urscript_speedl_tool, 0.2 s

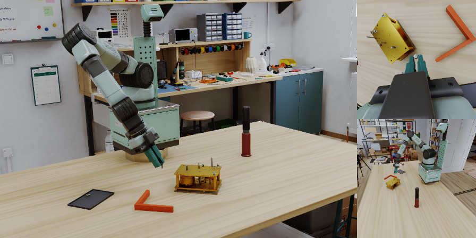R -90 507 1507, 49 87 -7, -62 30 -73, 11. Camera 624, -1 23 97, 100 4 0

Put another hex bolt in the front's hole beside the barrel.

speedl(in_tool([0.070, -0.114, 0.035, -0.11, 0.14, -1.29]), a=5)
rq_move(255)
